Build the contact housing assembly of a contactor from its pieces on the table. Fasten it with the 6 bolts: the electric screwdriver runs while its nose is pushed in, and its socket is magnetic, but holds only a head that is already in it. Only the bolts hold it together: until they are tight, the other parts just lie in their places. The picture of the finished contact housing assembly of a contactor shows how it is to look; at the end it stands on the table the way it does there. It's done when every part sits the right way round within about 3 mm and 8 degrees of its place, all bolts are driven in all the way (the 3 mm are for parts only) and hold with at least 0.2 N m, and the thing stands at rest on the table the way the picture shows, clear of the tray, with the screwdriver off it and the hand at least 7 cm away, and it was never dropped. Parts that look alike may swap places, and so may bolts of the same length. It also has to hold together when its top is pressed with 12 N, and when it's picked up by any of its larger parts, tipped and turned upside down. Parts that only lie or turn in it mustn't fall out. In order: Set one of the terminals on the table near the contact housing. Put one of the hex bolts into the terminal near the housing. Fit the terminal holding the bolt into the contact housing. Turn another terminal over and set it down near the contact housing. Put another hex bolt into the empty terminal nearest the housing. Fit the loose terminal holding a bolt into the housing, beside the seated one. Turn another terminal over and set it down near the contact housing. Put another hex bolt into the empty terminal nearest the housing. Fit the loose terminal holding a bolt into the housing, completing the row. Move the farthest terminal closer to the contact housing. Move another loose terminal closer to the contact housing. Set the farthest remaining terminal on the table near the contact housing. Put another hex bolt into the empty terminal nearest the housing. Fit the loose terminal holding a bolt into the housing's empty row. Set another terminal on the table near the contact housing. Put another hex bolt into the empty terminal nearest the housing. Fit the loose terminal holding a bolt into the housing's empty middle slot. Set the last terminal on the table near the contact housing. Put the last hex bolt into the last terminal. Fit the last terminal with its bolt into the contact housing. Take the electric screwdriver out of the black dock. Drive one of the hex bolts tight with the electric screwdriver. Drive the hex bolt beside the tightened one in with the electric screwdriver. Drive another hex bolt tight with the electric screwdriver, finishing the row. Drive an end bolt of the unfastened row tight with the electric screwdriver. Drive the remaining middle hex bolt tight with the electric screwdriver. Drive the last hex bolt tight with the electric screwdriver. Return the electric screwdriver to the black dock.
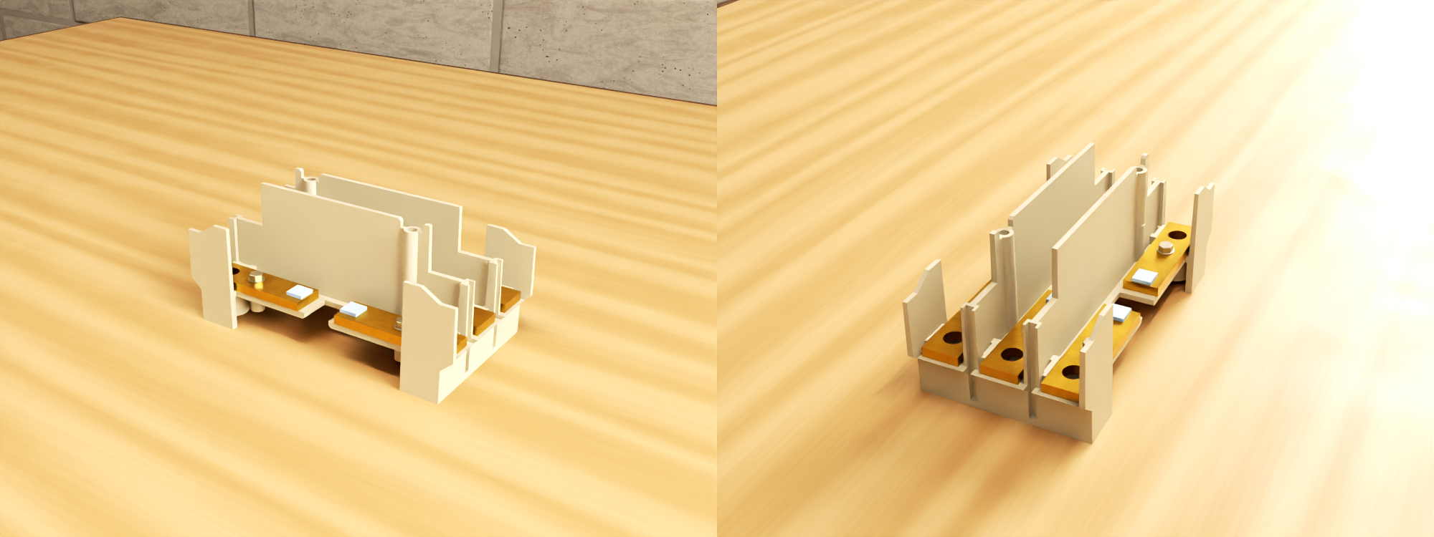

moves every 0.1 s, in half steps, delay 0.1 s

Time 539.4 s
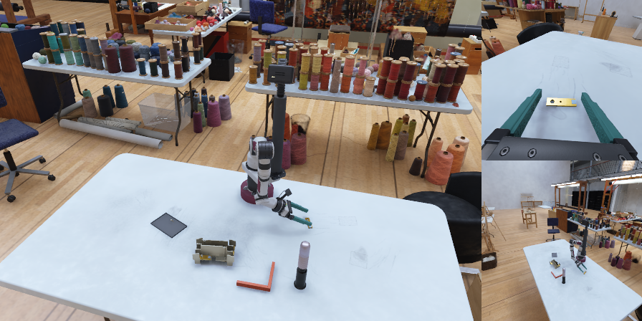C533 R580784564588547505505502400080

R500526498500492500500
R500524498500494500500
R500518500
R500510500
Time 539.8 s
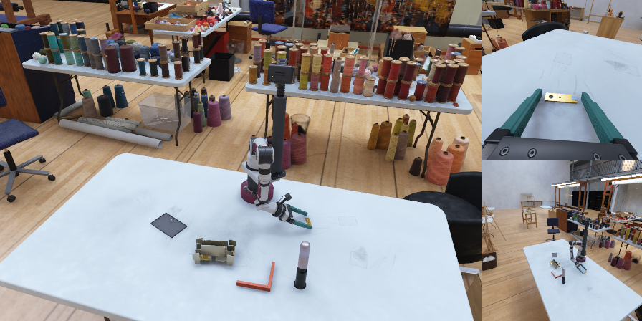C533 R580789563588546510510502401080

hold
hold
R500500500500500500482
hold
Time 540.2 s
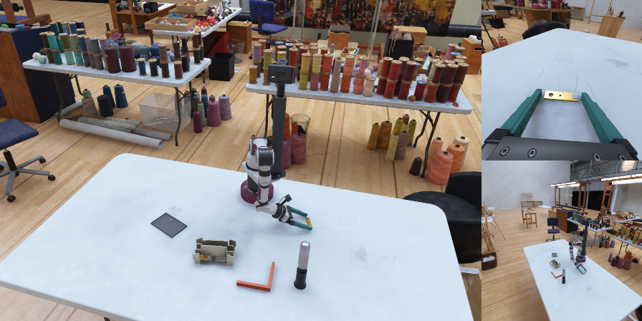C533 R580790563588546510510502401080

hold
hold
hold
R500500500500500500492
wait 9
R500498500
R500494500
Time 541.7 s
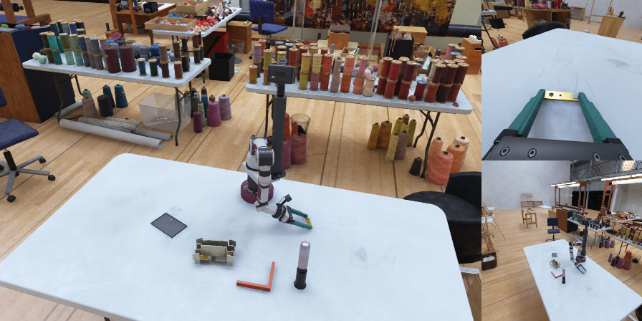C533 R580790563588546510510502401067

R496484497
R491470494500502500500
R474462488499506496500
R449462479497510493500
